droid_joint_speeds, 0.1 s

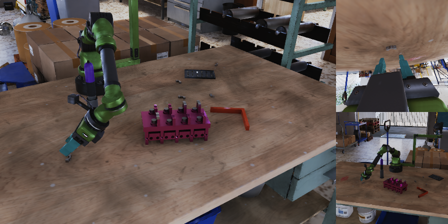R joints 12 59 -6 64 -64 95 -83, 441 -263 50, -43 -54 -72, 79 -62 -1, 40. Camera 1270 -463 631, -72 49 -49, 55 84 2

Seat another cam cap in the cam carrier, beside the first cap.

[0.00, 0.10, -0.01, -0.05, -0.01, -0.02, 0.06, 0.57]
